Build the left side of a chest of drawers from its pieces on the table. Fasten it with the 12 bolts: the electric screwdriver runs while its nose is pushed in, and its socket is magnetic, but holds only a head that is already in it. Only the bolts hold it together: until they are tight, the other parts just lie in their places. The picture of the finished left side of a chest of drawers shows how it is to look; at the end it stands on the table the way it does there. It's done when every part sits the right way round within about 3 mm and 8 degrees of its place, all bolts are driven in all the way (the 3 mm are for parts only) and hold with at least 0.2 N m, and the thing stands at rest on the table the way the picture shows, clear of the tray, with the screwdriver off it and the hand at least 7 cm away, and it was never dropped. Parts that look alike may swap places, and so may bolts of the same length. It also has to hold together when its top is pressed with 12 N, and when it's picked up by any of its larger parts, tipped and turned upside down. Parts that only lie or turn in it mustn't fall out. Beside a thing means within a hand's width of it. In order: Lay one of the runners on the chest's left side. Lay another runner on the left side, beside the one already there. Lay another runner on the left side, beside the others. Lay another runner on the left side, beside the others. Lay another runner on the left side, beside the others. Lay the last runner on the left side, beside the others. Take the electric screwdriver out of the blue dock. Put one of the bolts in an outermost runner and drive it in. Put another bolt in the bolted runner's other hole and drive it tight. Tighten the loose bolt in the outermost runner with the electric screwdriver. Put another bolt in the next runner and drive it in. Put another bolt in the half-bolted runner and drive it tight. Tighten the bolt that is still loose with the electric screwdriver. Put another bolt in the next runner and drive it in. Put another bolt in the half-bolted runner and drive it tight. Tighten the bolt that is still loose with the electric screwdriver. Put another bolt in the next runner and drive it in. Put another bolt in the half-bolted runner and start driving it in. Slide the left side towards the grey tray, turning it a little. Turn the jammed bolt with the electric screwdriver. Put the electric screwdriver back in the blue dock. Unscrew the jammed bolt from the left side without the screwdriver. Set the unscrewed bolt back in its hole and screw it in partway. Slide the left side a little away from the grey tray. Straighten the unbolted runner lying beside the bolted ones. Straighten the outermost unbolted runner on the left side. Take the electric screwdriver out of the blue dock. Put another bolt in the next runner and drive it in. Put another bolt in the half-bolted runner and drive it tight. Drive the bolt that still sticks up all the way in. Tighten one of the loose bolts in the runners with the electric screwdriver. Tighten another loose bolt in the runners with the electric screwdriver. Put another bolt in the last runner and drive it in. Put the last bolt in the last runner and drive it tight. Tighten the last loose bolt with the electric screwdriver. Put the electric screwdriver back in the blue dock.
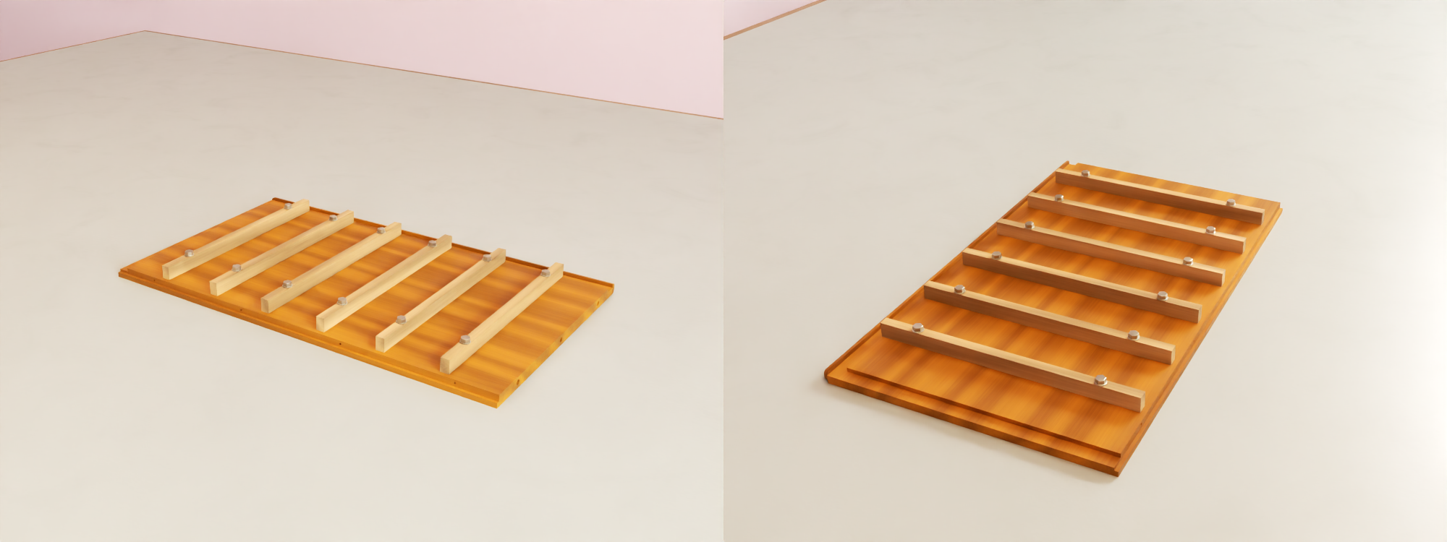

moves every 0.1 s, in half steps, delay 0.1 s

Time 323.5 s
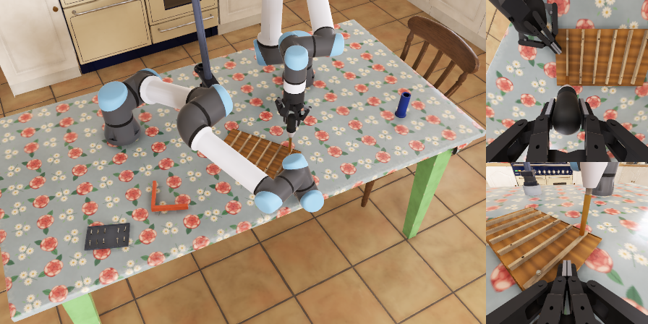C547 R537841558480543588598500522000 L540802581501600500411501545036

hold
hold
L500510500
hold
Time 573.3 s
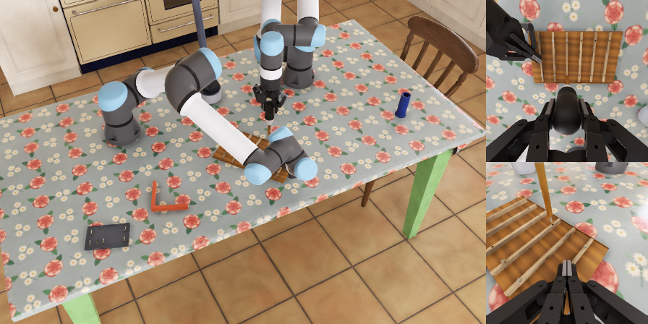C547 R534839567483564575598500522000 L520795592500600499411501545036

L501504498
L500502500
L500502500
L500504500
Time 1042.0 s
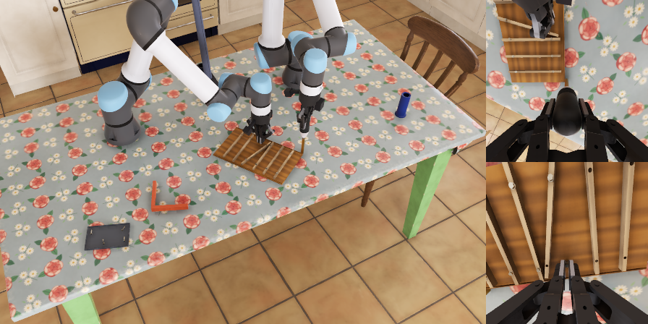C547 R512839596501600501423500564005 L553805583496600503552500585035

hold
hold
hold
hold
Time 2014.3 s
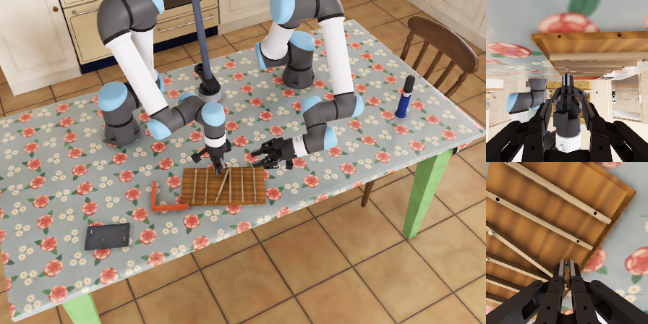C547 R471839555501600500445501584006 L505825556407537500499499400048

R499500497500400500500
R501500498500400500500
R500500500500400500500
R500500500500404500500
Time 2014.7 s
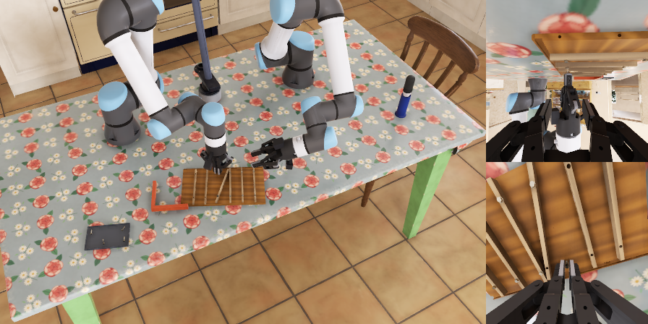C547 R470839555500600500403500523006 L505825556407537500499499400048

R500500500498436499500
R500500500500474500500
hold
hold
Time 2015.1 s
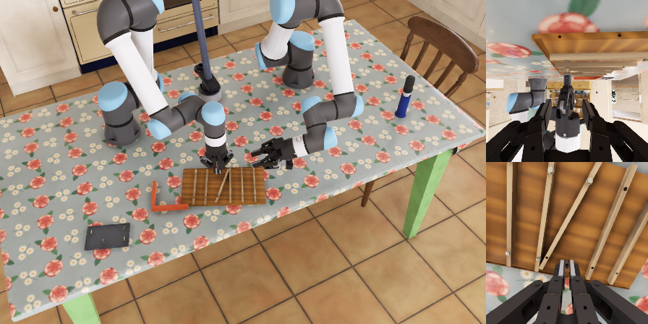C547 R470839555500600500403500475006 L505825556407537500499499400048

hold
hold
hold
hold
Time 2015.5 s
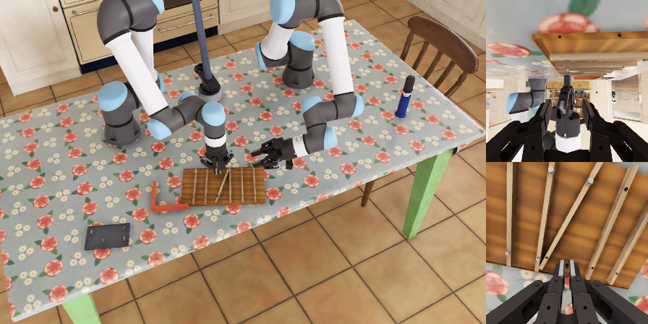C547 R470839555500600500403500475006 L505825556407537500499499400048

hold
hold
R500500500500500500515
R500500500500500500506
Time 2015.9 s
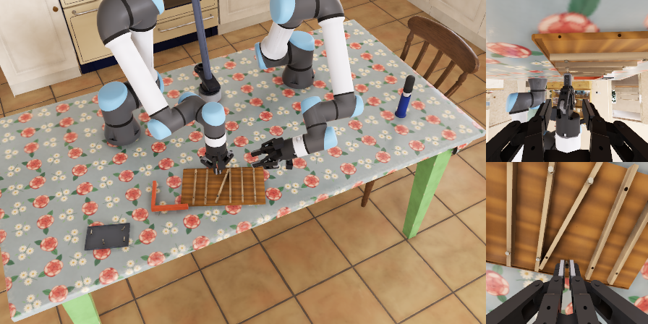C547 R470839555500600500403500475006 L505825556407537500499499400048

hold
hold
hold
hold
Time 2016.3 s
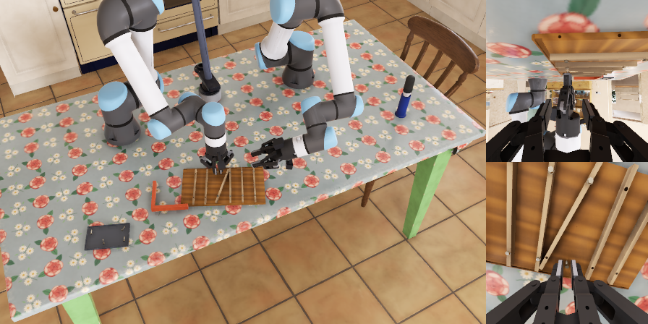C547 R470839555500600500403500475012 L505825556407537500499499400048

R500500500500518500500
R502500501498560499500
R502500501498592499500
R500500500500604500500
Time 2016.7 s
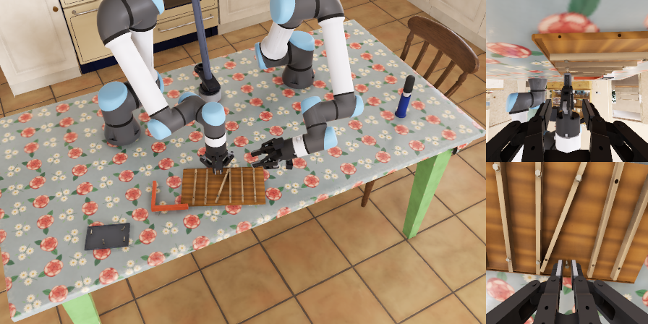C547 R470839555500600500400500496012 L505825556407537500499499400048

R500500500500608500500
R500500500500608500500
R500500500500606500500
R500500500500606500500
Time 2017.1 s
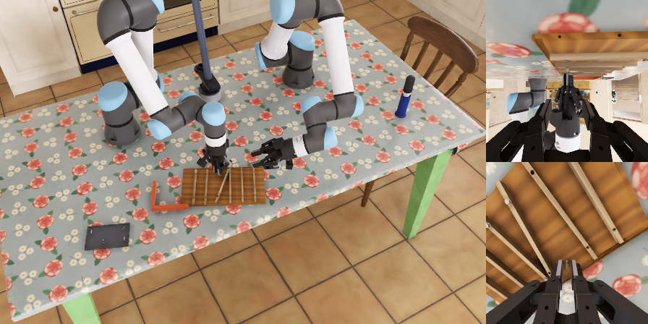C547 R471839555500600500428501569012 L505825556407537500499499400048

R500500500500608500500
R500500500500608500500
R500500500500606500500
R500500500500608500500
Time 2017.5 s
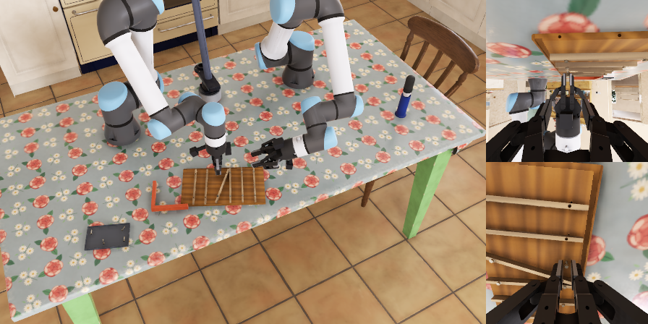C547 R471839555500600500501500600012 L505825556407537500499499400048

R500500500500606500500
R500500500500608500500
R500500500500608500500
R500500500500608500500
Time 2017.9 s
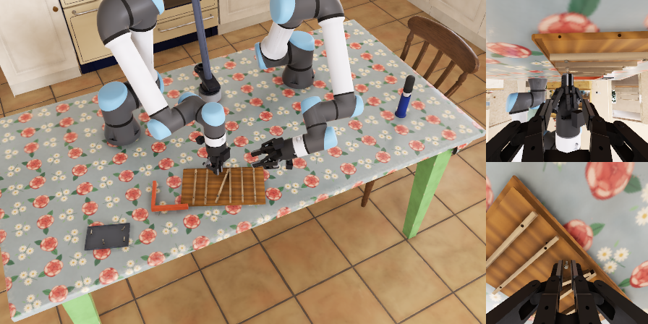C547 R471839555500600500573500568012 L505825556407537500499499400048

R500500500500606500500
R500500500500606500500
R500498500500608500500
R500498500500608500500
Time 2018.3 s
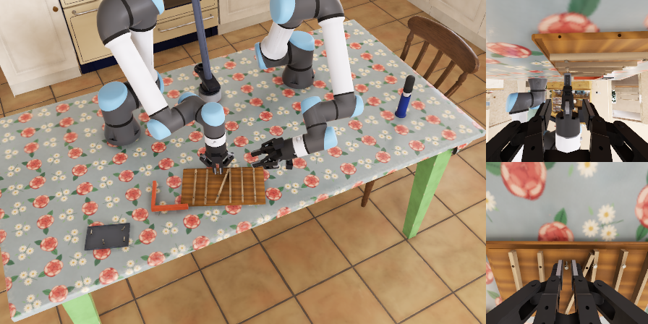C547 R471839555500600500600500492012 L505825556407537500499499400048

R500500500500608500500
R500502500500608500500
R500500500500606500500
R500500500500606500500
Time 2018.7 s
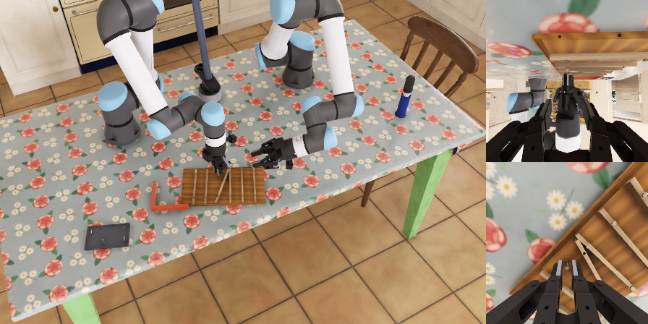C547 R471839555500600500562500422012 L505825556407537500499499400048

R500500500500606500500
R500500500500608500500
R500500500499590502500
R500500500499548502500
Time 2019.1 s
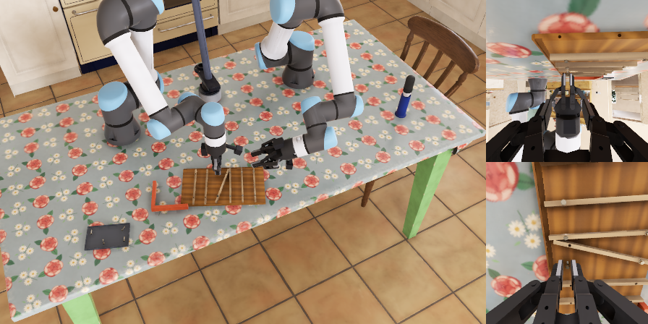C547 R471839555501600500486500401012 L505825556407537500499499400048

R500500500500514500500
hold
hold
hold
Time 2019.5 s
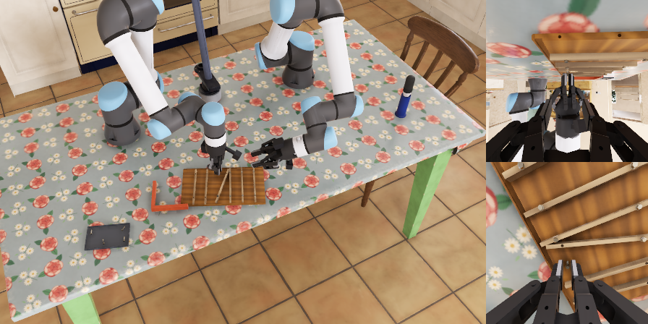C547 R471839555500600500465500406012 L505825556407537500499499400048

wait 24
R499500497
hold
hold
R500500500500500500488
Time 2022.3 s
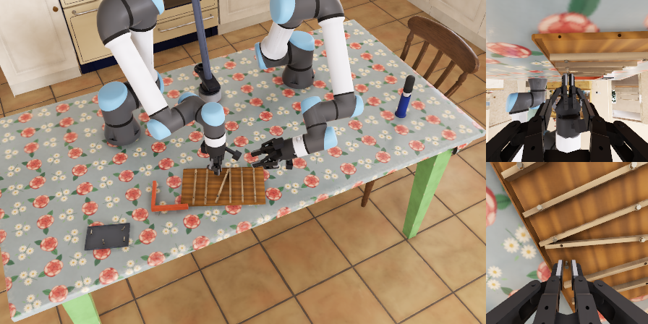C547 R470839555500600500465500406012 L505825556407537500499499400048

hold
hold
hold
hold
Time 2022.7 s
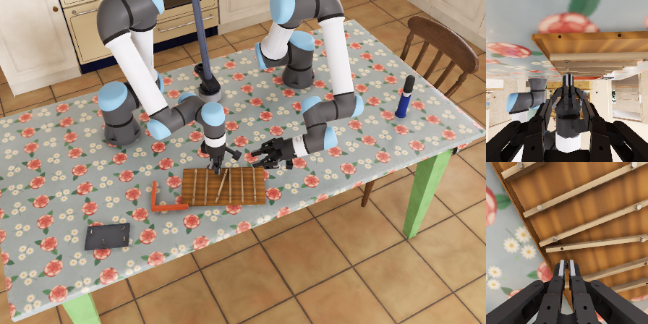C547 R470839555500600500465500406006 L505825556407537500499499400048

hold
hold
hold
hold
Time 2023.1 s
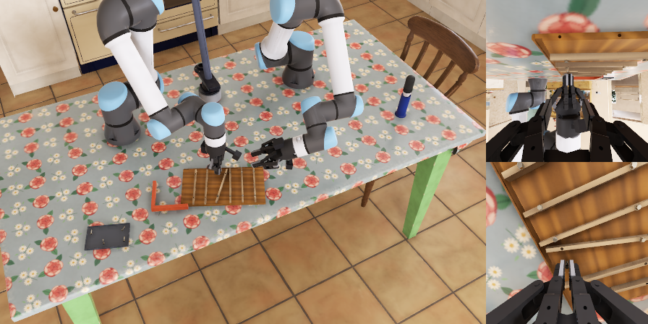C547 R470839555500600500465500406006 L505825556407537500499499400048

hold
hold
hold
hold
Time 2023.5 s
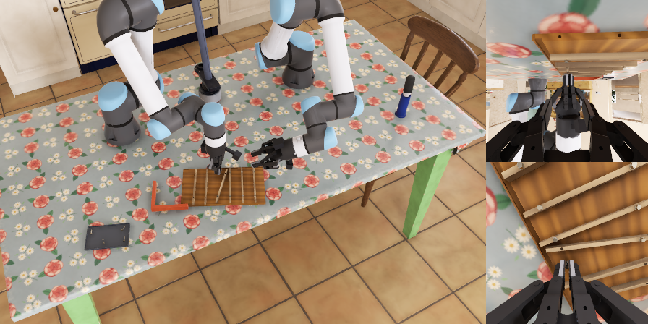C547 R470839555500600500465500406006 L505825556407537500499499400048

R500500500498478499500
R500500500498436499500
R500500500500408500500
R500500500500402500500
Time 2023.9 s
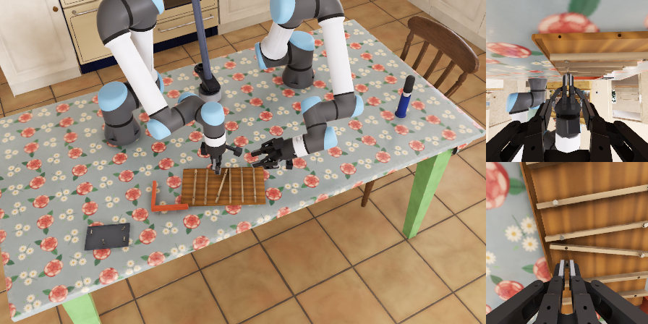C547 R470839555500600499496499400006 L505825556407537500499499400048

R500500500500402500500
R500500500500402500500
R500500500500400500500
R500500500500400500500
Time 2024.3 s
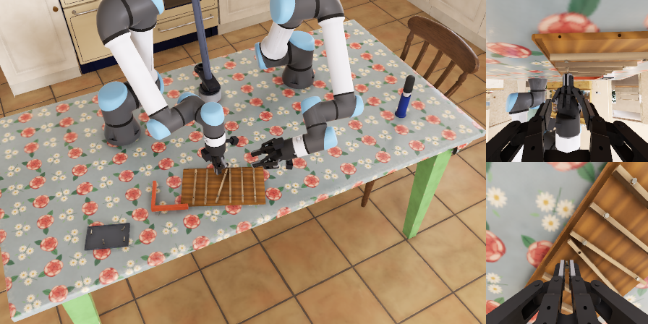C547 R470839555501600499566499425006 L505825556407537500499499400048

R500500500500400500500
R500500500500402500500
R501500498500402500500
R501500498500400500500
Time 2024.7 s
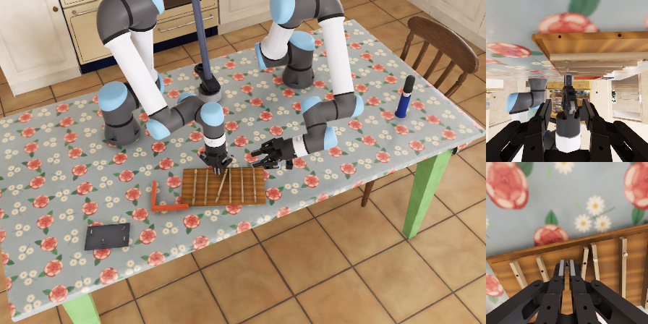C547 R471839555501600500600499490006 L505825556407537500499499400048

R501500498500400500500
R500500500498400499500
R500500500498400499500
R500500500500400500500
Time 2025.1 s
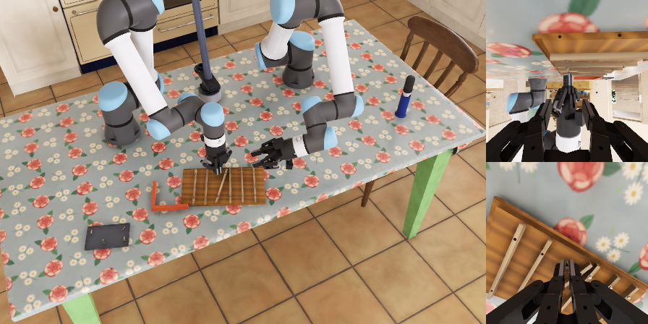C547 R470839555501600500578499562006 L505825556407537500499499400048

R500500500500400500500
R500500500500402500500
R500500500500402500500
R500500500500400500500
